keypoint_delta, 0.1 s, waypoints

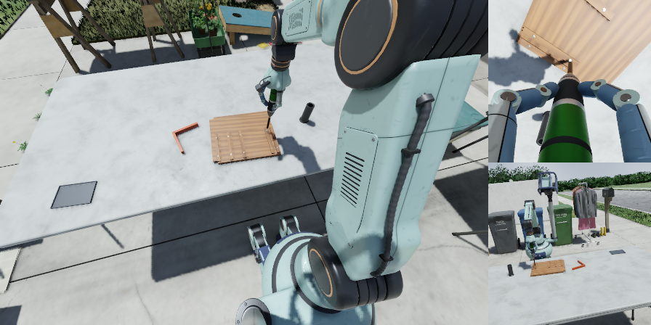R 112 461 511, 0 100 -1, -23 1 97, 27, tips 0 -23 146, 19 9 146, -17 13 146. Base. Head -14 62. Camera 650, 0 88 47, 100 0 0

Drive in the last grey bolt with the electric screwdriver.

R497508496499500514505500486t500529483i466482474m532478474 B500500500 E499499
